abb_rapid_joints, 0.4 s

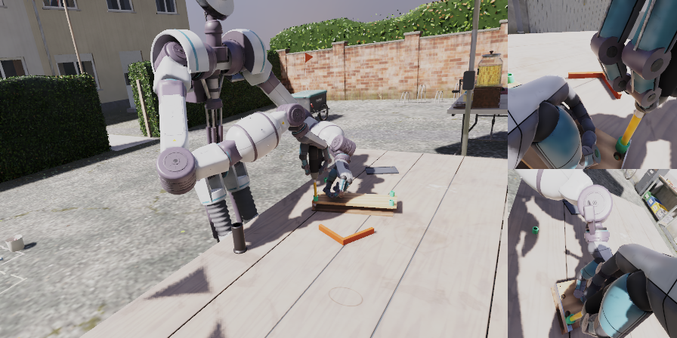R joints 42 37 -61 126 44 -75 12, 437 23 926, -5 -8 -100, 49 86 -10, 25, tips 22 36 153, 33 79 153, 8 83 153. L joints 19 41 -40 104 74 -44 7, 483 53 805, -32 -56 -77, -87 49 0, 0, tips 24 -50 132, 28 -67 135, 9 -55 81. Torso joints 569. Base. Camera 1056 -1065 1352, -61 73 -31, 78 61 -11
T_ROB_R: MoveAbsJ [42.1,36.6,-60.7,125.7,44.3,-74.7,11.7], vmax, fine, tool0;
T_ROB_R: g_MoveTo 24.6;
T_ROB_R: Set_thumb [22.1,35.8,152.7];
T_ROB_R: Set_index [33.1,79.0,153.4];
T_ROB_R: Set_middle [7.9,82.7,152.6];
T_ROB_L: MoveAbsJ [18.6,41.0,-39.9,104.5,74.2,-44.2,7.3], vmax, fine, tool0;
T_ROB_L: g_MoveTo 0.0;
T_ROB_L: Set_thumb [24.1,-49.9,132.0];
T_ROB_L: Set_index [27.6,-66.7,134.7];
T_ROB_L: Set_middle [9.0,-55.5,80.7];
Set_torso [568.6];
Set_base [0.0,0.0,0.0];

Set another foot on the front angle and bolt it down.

T_ROB_R: MoveAbsJ [41.6,36.7,-60.8,125.4,43.9,-74.1,11.4], vmax, fine, tool0;
T_ROB_R: g_MoveTo 9.4;
T_ROB_R: Set_thumb [22.9,61.5,143.7];
T_ROB_R: Set_index [31.6,71.1,151.1];
T_ROB_R: Set_middle [8.7,67.6,146.6];
T_ROB_L: MoveAbsJ [18.6,41.0,-39.9,104.4,74.2,-44.3,7.3], vmax, fine, tool0;
T_ROB_L: g_MoveTo 0.1;
T_ROB_L: Set_thumb [24.2,-51.6,131.2];
T_ROB_L: Set_index [27.6,-64.8,133.7];
T_ROB_L: Set_middle [9.0,-55.2,80.8];
Set_base [0.1,-0.2,0.0];
